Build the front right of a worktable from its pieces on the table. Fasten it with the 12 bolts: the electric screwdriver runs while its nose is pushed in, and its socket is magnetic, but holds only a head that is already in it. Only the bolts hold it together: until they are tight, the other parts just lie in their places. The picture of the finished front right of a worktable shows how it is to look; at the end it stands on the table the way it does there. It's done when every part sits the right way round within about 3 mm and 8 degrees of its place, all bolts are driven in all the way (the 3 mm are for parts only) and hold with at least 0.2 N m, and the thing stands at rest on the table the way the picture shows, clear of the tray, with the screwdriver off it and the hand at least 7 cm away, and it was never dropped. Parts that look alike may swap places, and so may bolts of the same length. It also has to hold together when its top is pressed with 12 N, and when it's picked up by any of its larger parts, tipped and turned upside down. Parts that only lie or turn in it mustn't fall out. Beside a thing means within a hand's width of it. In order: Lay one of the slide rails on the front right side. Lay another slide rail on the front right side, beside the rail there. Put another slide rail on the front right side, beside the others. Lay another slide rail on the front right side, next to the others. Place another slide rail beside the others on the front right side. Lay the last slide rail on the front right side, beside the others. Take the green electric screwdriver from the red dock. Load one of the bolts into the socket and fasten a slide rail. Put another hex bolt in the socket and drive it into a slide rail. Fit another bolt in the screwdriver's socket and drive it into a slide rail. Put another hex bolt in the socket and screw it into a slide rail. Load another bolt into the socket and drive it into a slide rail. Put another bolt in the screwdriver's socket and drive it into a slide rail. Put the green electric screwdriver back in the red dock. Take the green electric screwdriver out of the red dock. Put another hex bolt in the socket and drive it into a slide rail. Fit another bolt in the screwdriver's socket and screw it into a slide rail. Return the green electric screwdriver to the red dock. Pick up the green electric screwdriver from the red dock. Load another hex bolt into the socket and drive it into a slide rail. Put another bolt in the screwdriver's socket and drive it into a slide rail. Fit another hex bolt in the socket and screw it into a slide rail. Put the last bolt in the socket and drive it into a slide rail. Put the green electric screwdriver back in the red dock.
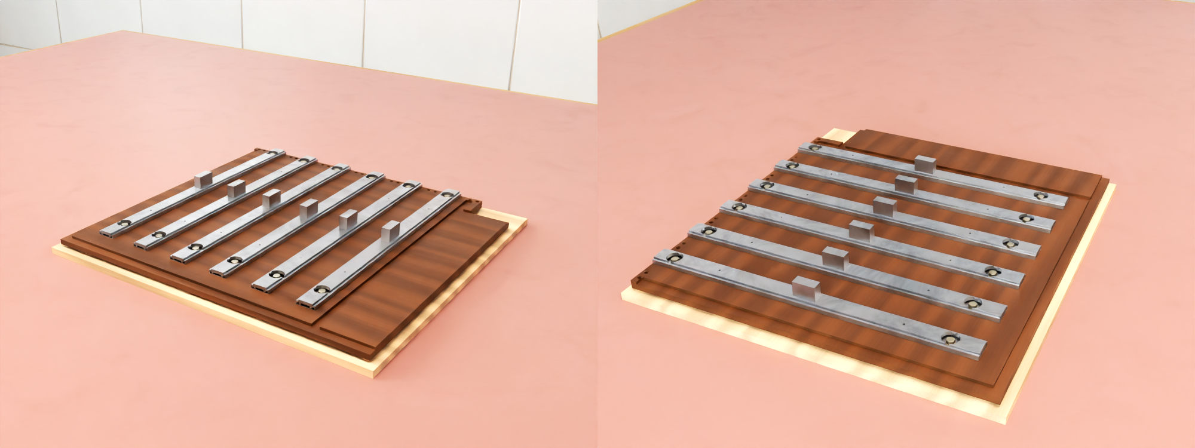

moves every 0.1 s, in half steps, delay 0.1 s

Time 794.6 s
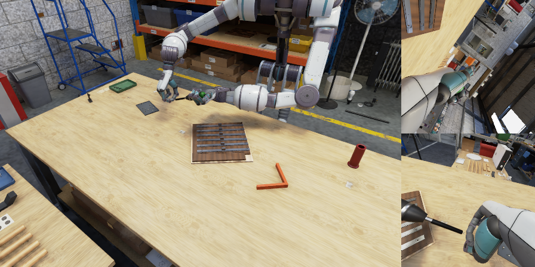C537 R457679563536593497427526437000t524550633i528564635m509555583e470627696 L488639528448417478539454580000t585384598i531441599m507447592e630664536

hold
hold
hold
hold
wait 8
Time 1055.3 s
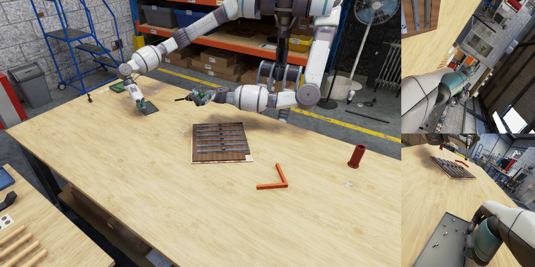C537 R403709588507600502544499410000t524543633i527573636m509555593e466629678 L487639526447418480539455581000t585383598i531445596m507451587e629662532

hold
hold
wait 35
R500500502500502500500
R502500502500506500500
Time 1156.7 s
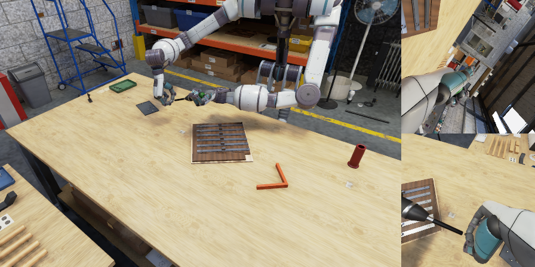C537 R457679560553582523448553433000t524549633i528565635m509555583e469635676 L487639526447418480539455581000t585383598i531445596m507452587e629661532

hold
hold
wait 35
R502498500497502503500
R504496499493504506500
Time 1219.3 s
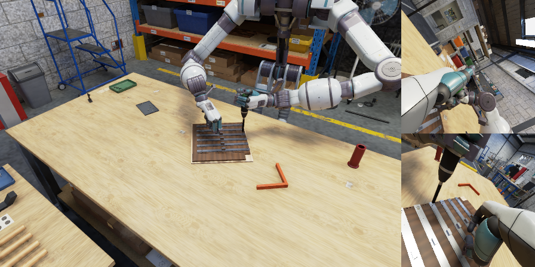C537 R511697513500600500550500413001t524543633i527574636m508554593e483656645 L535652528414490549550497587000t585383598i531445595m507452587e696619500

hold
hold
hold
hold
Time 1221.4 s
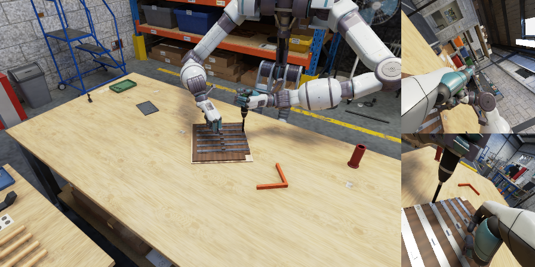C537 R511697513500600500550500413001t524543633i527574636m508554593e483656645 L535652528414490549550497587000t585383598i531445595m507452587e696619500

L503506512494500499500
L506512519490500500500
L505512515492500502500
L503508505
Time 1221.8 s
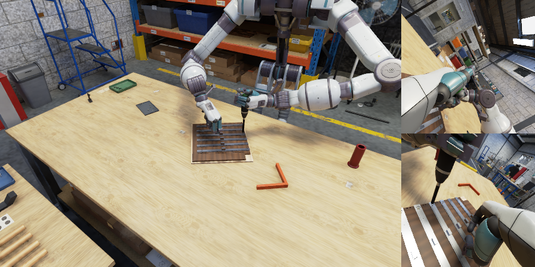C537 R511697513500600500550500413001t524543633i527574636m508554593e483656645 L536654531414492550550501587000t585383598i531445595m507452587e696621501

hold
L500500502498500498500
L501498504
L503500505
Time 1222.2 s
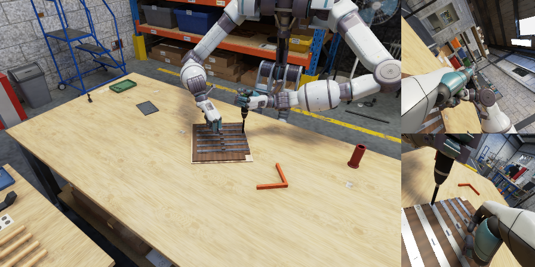C537 R511697513500600500550500413001t524543633i527574636m508554593e483656645 L536655531414491550550502587000t585383598i531445595m507452587e696622501

L503500505
L503500505
hold
hold
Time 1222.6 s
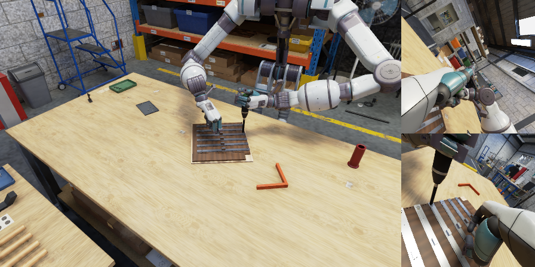C537 R511697513500600500550500413001t524543633i527574636m508554593e483656645 L537655533414491550550502587000t585383598i531445595m507452587e696622501

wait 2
L500496498
L499494496
L499492494
L496492493
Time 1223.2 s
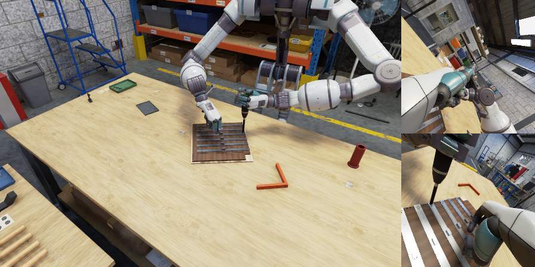C537 R511697513500600500550500413001t524543633i527574636m508554593e483656645 L537654532414491550550502587000t585383598i531445595m507452587e696622501

L497490495
L499490496e499488496
L502492498
hold
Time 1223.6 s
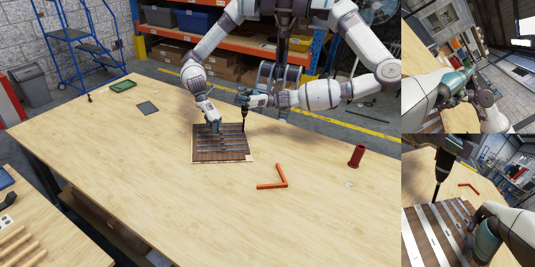C537 R511697513500600500550500413001t524543633i527574636m508554593e483655645 L536653531414491550550502587000t585383598i531445595m507452587e696620501

L500500502
hold
hold
hold
hold
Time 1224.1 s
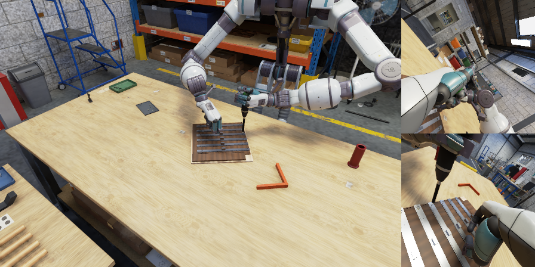C537 R511697513500600500550500413001t524543633i527574636m508554593e483655645 L536652531414491550550502587000t585383598i531445595m507452587e696620501

hold
hold
hold
hold
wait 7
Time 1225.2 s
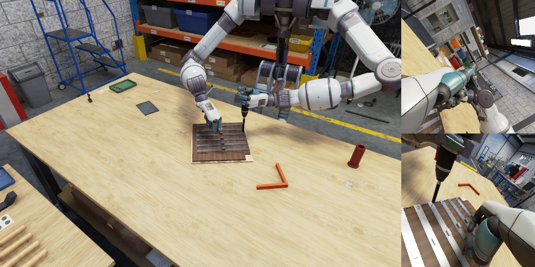C537 R511697513500600500550500413001t524543633i527574636m508554593e483655645 L536652531414491550550502587000t585383598i531445595m507452587e696620501

hold
hold
hold
hold
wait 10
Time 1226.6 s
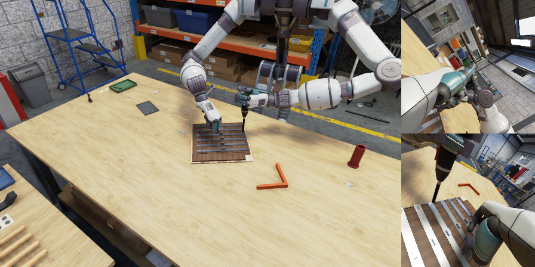C537 R511697513500600500550500413001t524543633i527574636m508554593e483655645 L536652531414491550550502587000t585383598i531445595m507452587e696620501

hold
hold
hold
hold
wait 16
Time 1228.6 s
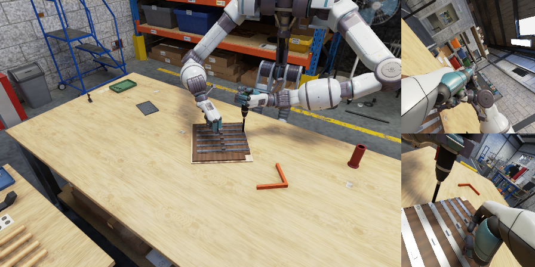C537 R511697513500600500550500413001t524543633i527574636m508554593e483655645 L536652531414491550550502587000t585383598i531445595m507452587e696620501

hold
hold
hold
hold
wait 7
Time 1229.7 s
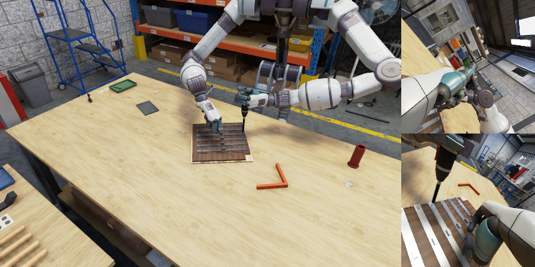C537 R511697513500600500550500413001t524543633i527574636m508554593e483655645 L536652531414491550550502587000t585383598i531445595m507452587e696620501

hold
hold
hold
hold
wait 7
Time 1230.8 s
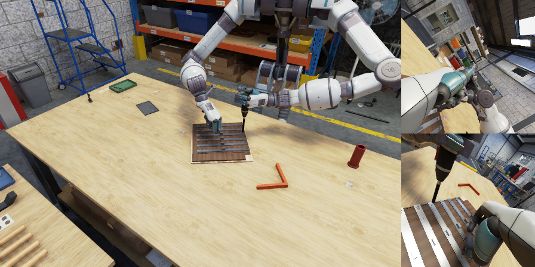C537 R511697513500600500550500413001t524543633i527574636m508554593e483655645 L536652531414491550550502587000t585383598i531445595m507452587e696620501

hold
hold
hold
hold
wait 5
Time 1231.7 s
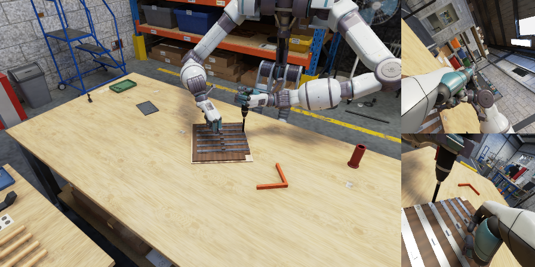C537 R511697513500600500550500413001t524543633i527574636m508554593e483655645 L536652531414491550550502587000t585383598i531445595m507452587e696620501

hold
hold
hold
hold
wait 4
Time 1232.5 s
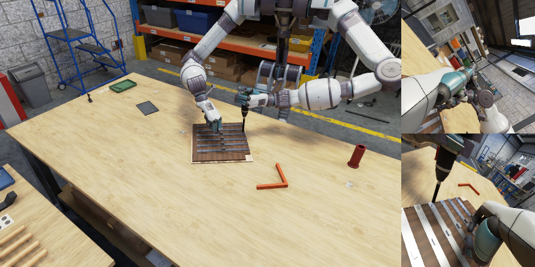C537 R511697513500600500550500413001t524543633i527574636m508554593e483655645 L536652531414491550550502587000t585383598i531445595m507452587e696620501

hold
hold
hold
hold
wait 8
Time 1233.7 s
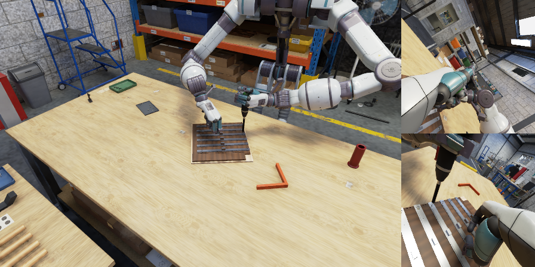C537 R511697513500600500550500413001t524543633i527574636m508554593e483655645 L536652531414491550550502587000t585383598i531445595m507452587e696620501

hold
hold
hold
hold
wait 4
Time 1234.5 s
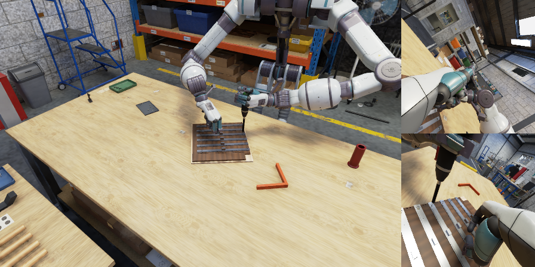C537 R511697513500600500550500413001t524543633i527574636m508554593e483655645 L536652531414491550550502587000t585383598i531445595m507452587e696620501

hold
hold
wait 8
L500502500
L500504500
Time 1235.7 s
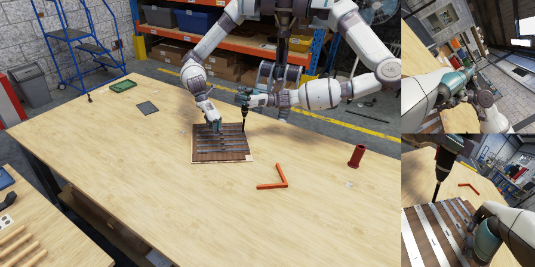C537 R511697513500600500550500413001t524543633i527574636m508554593e483655645 L536652531414491550550502587000t585383598i531445595m507452587e696620501

L500506502
L500506502
L500506502
L500504502500502498500
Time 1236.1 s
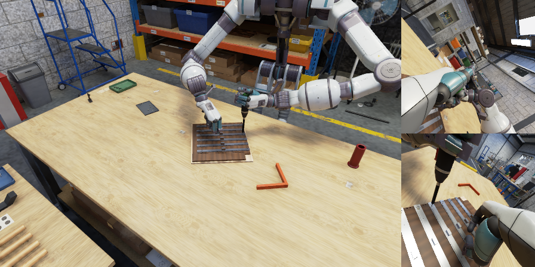C537 R511697513500600500550500413001t524543633i527574636m508554593e483655645 L536653531414491550550502587000t585383598i531445595m507452587e696621501

L502504502500504498500
L502502500500506498500
L504502499498506498500
L502500500498504498500
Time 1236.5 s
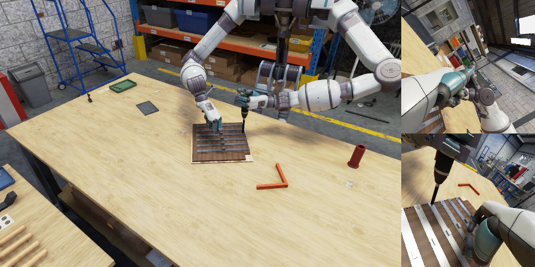C537 R511697513500600500550500413001t524543633i527574636m508554593e483655645 L537654532415491552552502585000t585383598i531445595m507452587e696620501

L502502502500504498500
L501502504500506498500
L501502504498506498500
L500500502498504498500
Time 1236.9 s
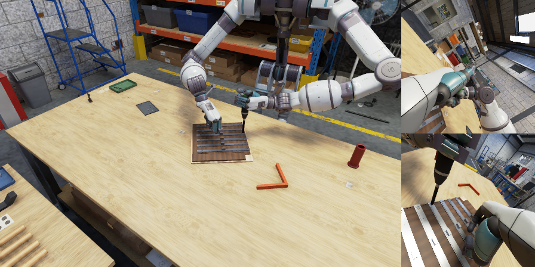C537 R511697513500600500550500413001t524543633i527574636m508554593e483655645 L537655532417491555555502584000t585383598i531445595m507452587e696619500

L502502502500504498500
L502500502500506498500
hold
L502500500498504500500
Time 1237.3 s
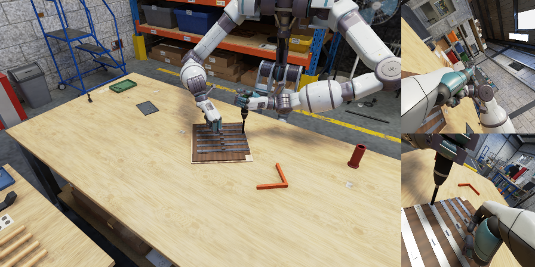C537 R511697513500600500550500413001t524543633i527574636m508554593e483655645 L538656533419492558558502581000t585383598i531445595m507452587e696618500

L504502499498504498500
hold
hold
hold
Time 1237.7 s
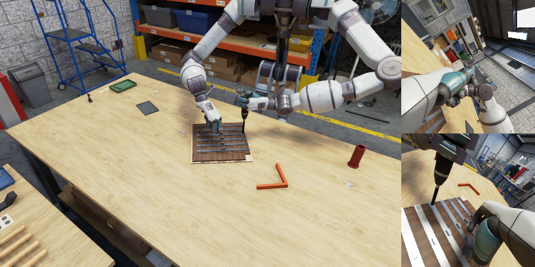C537 R511697513500600500550500413001t524543633i527574636m508554593e483655645 L538656533420492560560502580000t585383598i531445595m507452587e696617499

hold
L502500500
L500500502
L500500502
hold
L500500500
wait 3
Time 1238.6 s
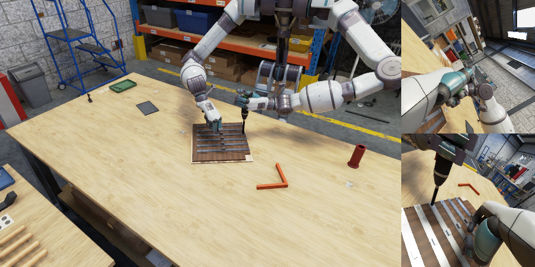C537 R511697513500600500550500413001t524543633i527574636m508554593e483655645 L538656533420492560560502580000t585383598i531445595m507452587e696618499

hold
hold
hold
L502502500
L500502500
L498502500
L498502500500500500500
L500502500
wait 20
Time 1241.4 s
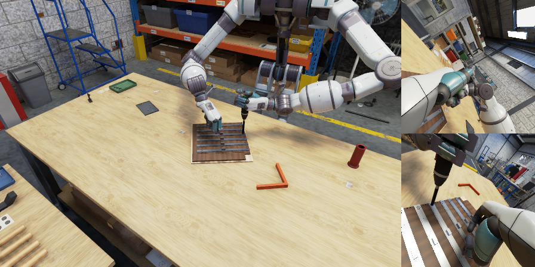C537 R511697513500600500550500413001t524543633i527574636m508554593e483655645 L538656533420492560560502580000t585383598i531445595m507452587e696618499

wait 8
L498502500
L496502501
L496504501
L496506499m500498495
L498508498e489502496
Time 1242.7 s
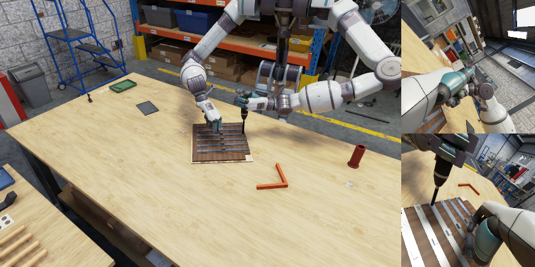C537 R511697513500600500550500413001t524543633i527574636m508554593e483655645 L537657533420493560560502580000t585383598i531445595m507452587e695618499

hold
hold
hold
hold
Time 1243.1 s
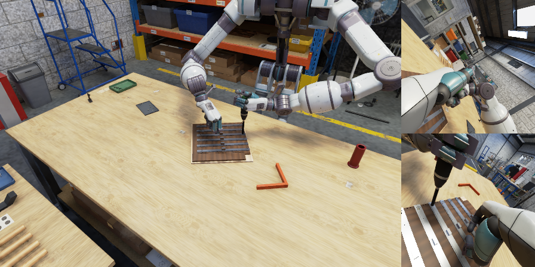C537 R511697513500600500550500413001t524543633i527574636m508554593e483655645 L537657533420493560560502580000t585383598i531445595m507452587e694618499

L500504500
hold
hold
L502504500
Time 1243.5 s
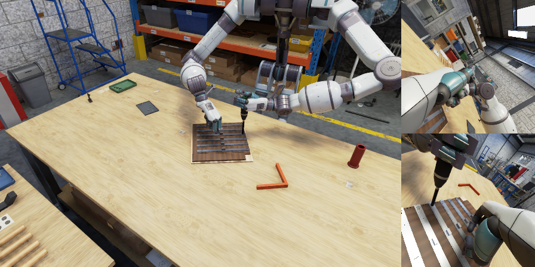C537 R511697513500600500550500413001t524543633i527574636m508554593e483655645 L537657533420493560560502580000t585383598i531445595m507452587e694618499

L504504501
L502502502
L502498500
L502496498
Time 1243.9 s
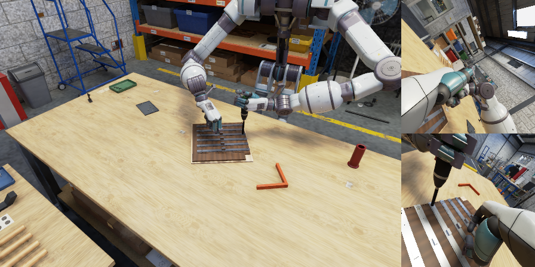C537 R511697513500600500550500413001t524543633i527574636m508554593e483655645 L538657533420493560560503580000t585383598i531445595m507452587e695618499

R500500500 L502496498
L500496498
L500498498
Li500500497
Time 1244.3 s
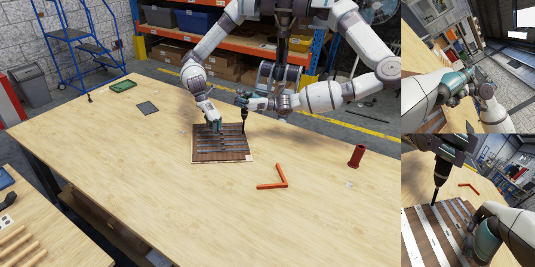C537 R511697513500600500550500413001t524543633i527574636m508554593e483656645 L538657533420492560560502580000t585383598i531445595m507452587e695618499

hold
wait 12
L500502502
L497504503
L497508503
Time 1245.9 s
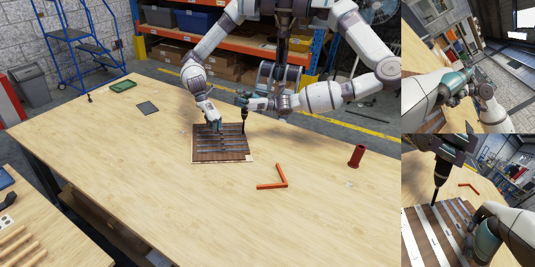C537 R511697513500600500550500413001t524543633i527574636m508554593e483655645 L538657533420492560560502580000t585383598i531446595m507452586e695618499

L497510503
L498510502
hold
L500506498
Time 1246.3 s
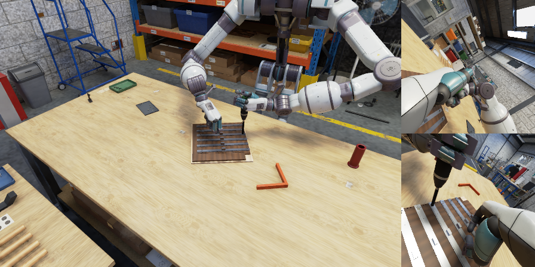C537 R511697513500600500550500413001t524543633i527574636m508554593e483655645 L537658533420493560560503580000t585383598i531446595m507453586e694618499

L500504498
hold
hold
hold
